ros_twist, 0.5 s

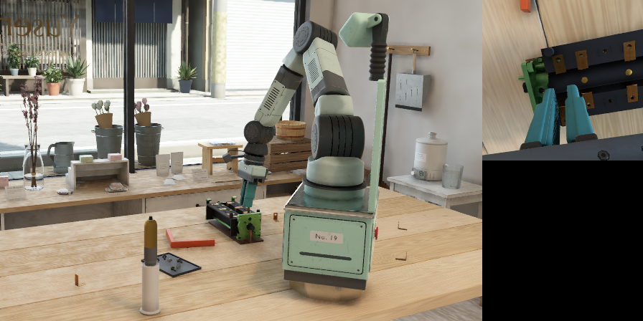R 299 -313 114, 12 10 -99, 66 -75 0, 13. Camera -153 1513 623, 25 -95 -20, -97 -26 3

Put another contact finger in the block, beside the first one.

twist: {linear: {x: 0.001, y: 0.001, z: -0.041}, angular: {x: 0.02, y: -0.01, z: 0.00}}
gripper: {position: 0.011}
